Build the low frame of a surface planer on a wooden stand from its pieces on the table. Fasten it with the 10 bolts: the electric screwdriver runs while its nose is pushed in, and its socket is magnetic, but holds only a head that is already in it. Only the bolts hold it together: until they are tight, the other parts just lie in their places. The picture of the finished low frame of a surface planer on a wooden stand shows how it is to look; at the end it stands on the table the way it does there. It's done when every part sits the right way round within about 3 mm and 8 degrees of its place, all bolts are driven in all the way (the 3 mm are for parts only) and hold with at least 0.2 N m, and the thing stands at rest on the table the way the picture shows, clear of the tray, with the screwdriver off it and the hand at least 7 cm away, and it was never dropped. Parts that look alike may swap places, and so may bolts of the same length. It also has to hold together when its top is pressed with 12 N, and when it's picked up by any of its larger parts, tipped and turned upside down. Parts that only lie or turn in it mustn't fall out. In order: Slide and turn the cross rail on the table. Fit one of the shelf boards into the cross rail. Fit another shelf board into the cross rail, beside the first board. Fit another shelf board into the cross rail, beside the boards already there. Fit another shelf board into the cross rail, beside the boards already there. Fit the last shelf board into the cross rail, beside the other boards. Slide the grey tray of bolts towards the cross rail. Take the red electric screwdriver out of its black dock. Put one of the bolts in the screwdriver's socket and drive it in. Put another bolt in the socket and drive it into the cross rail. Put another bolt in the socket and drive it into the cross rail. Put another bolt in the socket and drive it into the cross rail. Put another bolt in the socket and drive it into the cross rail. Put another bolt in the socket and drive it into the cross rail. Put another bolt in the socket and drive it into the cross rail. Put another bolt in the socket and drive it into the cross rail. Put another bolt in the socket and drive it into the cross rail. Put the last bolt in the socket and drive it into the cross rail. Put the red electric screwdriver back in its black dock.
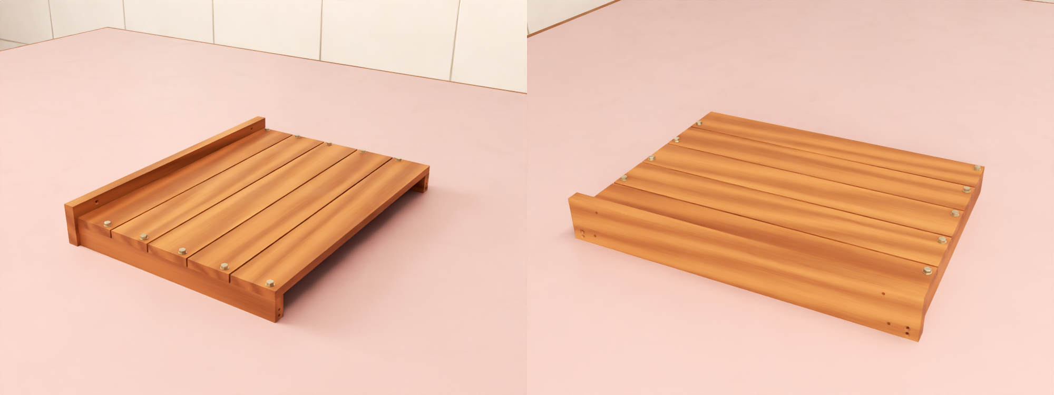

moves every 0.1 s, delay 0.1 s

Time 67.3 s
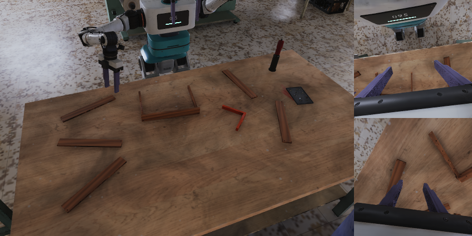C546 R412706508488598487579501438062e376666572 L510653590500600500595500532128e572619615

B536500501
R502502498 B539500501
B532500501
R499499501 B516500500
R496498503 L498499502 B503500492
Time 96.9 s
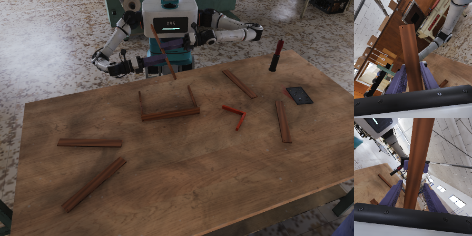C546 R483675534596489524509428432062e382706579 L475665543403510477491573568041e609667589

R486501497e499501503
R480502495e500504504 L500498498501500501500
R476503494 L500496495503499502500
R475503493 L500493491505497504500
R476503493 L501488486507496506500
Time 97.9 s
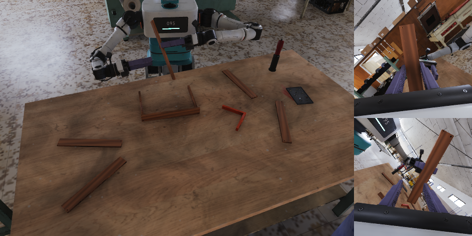C546 R465677530596489524509428432062e379706582 L476656531405500468473553581041e607665587

L503480474513493511500
L503481475513493510500
L504483475513493510500
L505488475513493510500
L507492474513492509500
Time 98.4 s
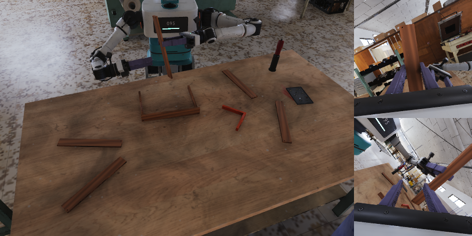C546 R465677530596489524509428432062e379706582 L478645517411492456455523586041e604657584

L509495472513491509500
L510498470513490509500
L512500470513490508500
L512500471513491508500
L512500471513491508500
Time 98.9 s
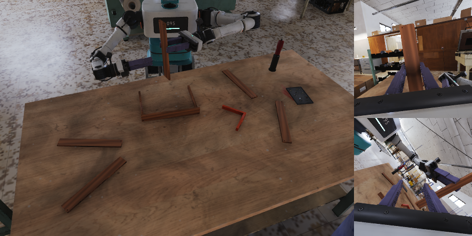C546 R465677530596489524509428432062e379706582 L482643501421491439440493580041e600646582

L511501471513491508500
L511501472513490508500
L512502473512490508500
L513506475512490508500
L515510478513489507500
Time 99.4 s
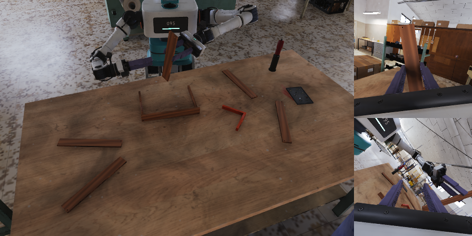C546 R465677530596489524509428432062e379706582 L489644485434497425431464563041e594638581

L517512480513488507500
L518514482512488507500
L519517482512489506500
L518517482512489506500
L519518481513488507500
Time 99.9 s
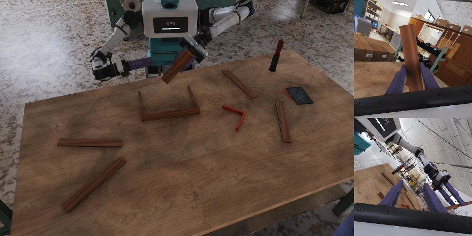C546 R465677530596489524509428432062e379706582 L498651474451509413427442536041e587630580

L520519482513488506500
L520519484512489506500
L520518487512488506500
L519519491512488506500e487492498
L518518495512487505500e492498497
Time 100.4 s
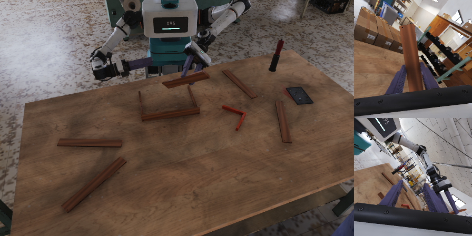C546 R466677530596489524509428432062e379706582 L509662464469526409430428504041e579624579

L518521497512487505500e494502495
L517521498512488505500e495504495
L516521500512488505500e497507494
L517521501512487505500
L518522501512487505500e495506493
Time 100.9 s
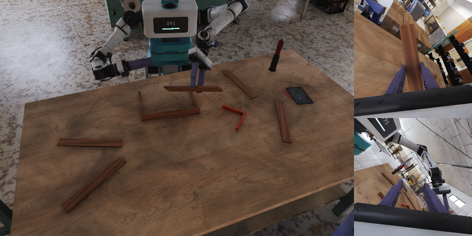C546 R465677530596489524509428432062e379706582 L518673462487544411440425471041e576625577

L518521502512487504500
L516521505512487504500
L513520508511487504500
L512519511511487504500
L512520513512487504500
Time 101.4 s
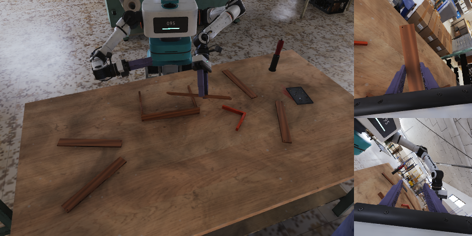C546 R465677530596489524509428432062e379706582 L527684464503563423457431441041e573628574

L512519516512487504500
L512518517512487504500
L510518518512487504500
L509519518512487504500e492503495
L508518518512487503500
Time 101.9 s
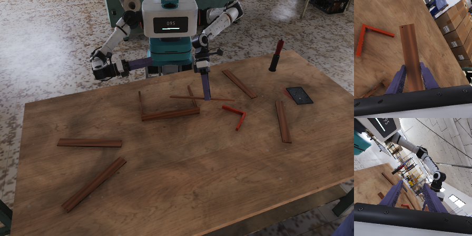C546 R465677530596489524509428432062e379706582 L534695473515580442480445419041e570630571

L506516520512488503500
L502517523512488504500
L500516525513488504500
L498514526513488503500
L496513528513488503500
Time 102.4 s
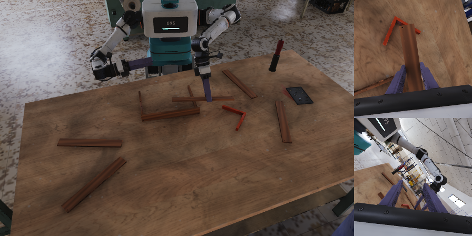C546 R465677530596489524509428432062e379706582 L536705485520592467504465406041e566633568

L496512529513488503500e492504496
L496512528513488504500
L496510525511489503500
L497508520509491503500
L498505514507494502500
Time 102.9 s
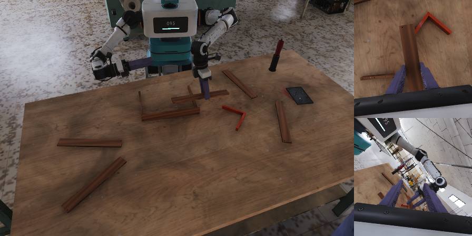C546 R465677530596489524509428432062e379706582 L535712500519598494527489404041e563637566

L499503508504497501500
hold
hold
L500500500500500500500
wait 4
R498500501 L498500499 B500500492
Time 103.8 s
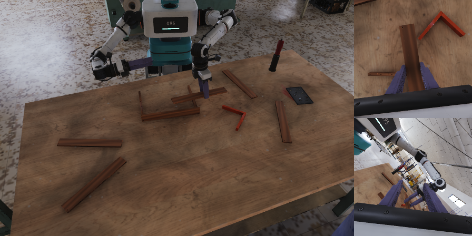C546 R465677530596489524509428432062e379706582 L534713504517598502533496406041e563638566

R491500502500502500500 L490500496500502500500 B500500476
R480500503500505500500 L477499493500505500500 B500500459
R474500506500506500500 L469499492500506499500e469505494 B500500446
R477500507500505500500 L470500494500506499500 B500500441
R485500506500504500500 L479500497499504500500 B500500443
